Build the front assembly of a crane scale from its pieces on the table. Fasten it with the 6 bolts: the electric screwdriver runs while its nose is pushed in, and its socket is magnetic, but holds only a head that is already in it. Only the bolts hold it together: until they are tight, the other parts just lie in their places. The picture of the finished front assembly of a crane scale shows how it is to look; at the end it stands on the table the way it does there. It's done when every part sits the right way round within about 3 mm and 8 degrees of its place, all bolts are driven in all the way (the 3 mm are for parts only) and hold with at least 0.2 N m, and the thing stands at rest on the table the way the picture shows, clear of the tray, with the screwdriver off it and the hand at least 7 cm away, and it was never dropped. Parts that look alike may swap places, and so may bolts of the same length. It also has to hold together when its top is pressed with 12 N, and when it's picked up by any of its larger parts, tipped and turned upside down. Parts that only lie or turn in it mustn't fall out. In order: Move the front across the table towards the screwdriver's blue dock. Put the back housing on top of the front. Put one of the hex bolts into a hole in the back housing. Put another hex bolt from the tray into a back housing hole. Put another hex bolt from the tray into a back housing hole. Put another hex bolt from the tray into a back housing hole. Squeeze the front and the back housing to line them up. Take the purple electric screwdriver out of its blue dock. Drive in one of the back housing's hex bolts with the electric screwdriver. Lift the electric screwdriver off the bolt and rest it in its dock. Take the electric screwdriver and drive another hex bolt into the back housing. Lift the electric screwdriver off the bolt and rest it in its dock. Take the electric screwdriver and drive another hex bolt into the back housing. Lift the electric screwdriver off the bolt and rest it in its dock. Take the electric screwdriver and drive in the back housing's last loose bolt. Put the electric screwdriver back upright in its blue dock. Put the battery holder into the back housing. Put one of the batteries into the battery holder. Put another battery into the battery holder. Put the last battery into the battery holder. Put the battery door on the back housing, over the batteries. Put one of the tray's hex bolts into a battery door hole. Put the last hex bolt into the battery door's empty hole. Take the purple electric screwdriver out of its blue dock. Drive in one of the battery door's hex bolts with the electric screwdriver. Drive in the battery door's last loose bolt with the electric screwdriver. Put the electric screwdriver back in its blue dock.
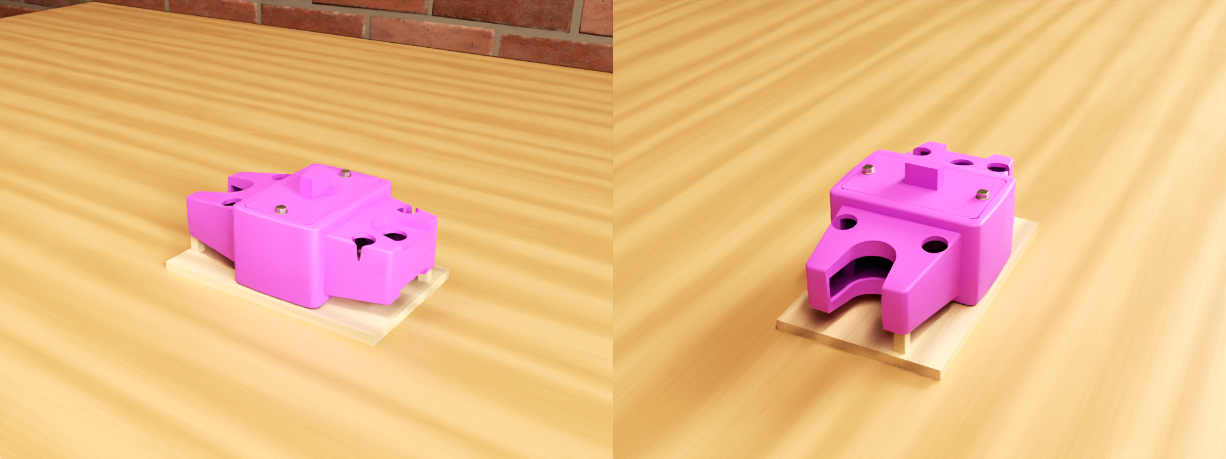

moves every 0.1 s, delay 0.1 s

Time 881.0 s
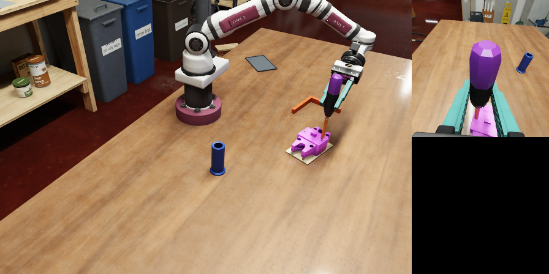C538 R590650477447548430419496558032

hold
hold
hold
hold
hold
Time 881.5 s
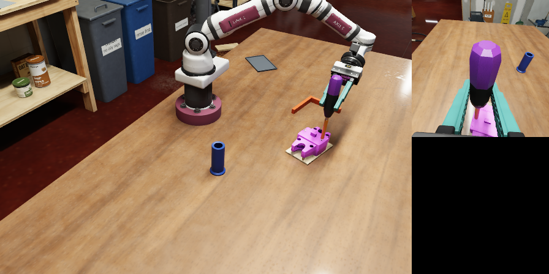C538 R589651477447548430419496558032

hold
R500501500
R500504500
R500506500
R500507500
hold
R500506501
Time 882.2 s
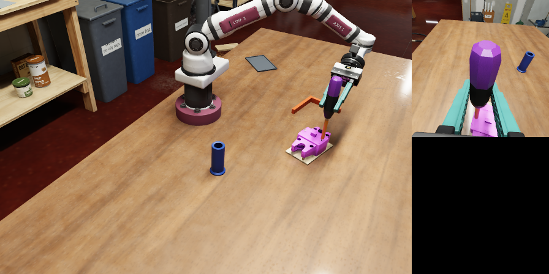C538 R590652477447548430419496558032

hold
R499505500
hold
R500506500
R500507500
